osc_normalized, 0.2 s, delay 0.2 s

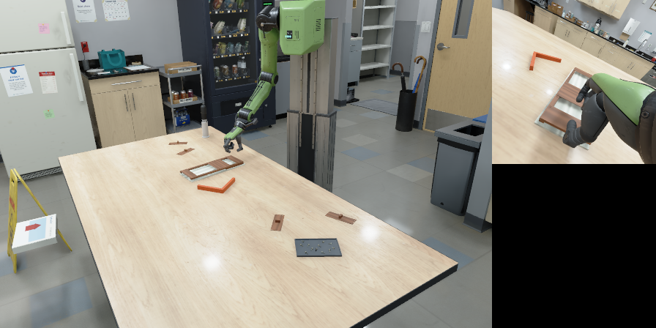R 344 -230 54, 22 15 -96, 94 -31 16, 26, tips 16 19 106, 16 75 108, 6 44 74, -10 40 66. Base. Camera 1815 860 778, -76 -52 -40, -55 83 -4

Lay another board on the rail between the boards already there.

[0.004, 0.006, 0.000, 0.000, 0.000, 0.000, 0.46, 0.000, 0.000, 0.000, 0.000, 0.000, 0.000, 0.000, 0.000, 0.000, 0.000, 0.000, 0.000, 0.000, 0.000, 0.003]
